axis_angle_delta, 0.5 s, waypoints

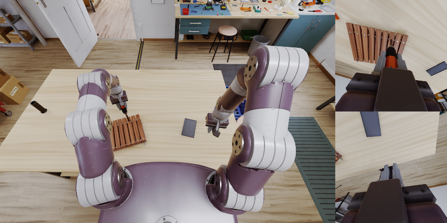R 351 -221 1054, -1 1 -100, -11 -99 -1, 12. L 543 305 975, -2 0 -100, 34 -94 0, 31. Base. Camera 14 2 1731, 55 1 -83, 2 -100 0

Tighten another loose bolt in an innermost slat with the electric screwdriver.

right position: 0.0 0.0 0.0
left position: 0.0 -0.1 -0.4; rotation: 0.96 -0.29 -0.03 0.2; gripper: 0.0
base: 0.0 0.0 0.0
